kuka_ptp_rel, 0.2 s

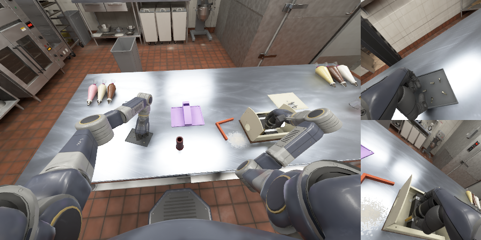R joints 39 30 19 92 19 -93 -42, 437 -512 140, 5 0 -100, 98 -17 5, 26, tips 15 28 123, 23 68 125, 6 71 125, -10 43 56, -21 42 51. L joints 9 65 -89 27 79 -108 -161, 494 214 10, 0 18 -98, 100 -8 -2, 6, tips 17 -32 107, 18 -62 108, 6 -43 74, -10 -40 66, -22 -39 60. Torso joints 581. Base. Camera 108 -7 673, 59 -4 -80, -7 -100 0

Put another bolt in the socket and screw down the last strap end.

R: PTP_REL {A1 0.19, A2 0.75, A3 -0.06, A4 0.46, A5 -0.11, A6 -1.16, A7 0.30}
R: GRIP(11.0)
L: PTP_REL {A1 -1.05, A2 -0.73, A3 -0.02, A4 -2.32, A5 -0.43, A6 1.04, A7 -1.55}
L: GRIP(5.5)
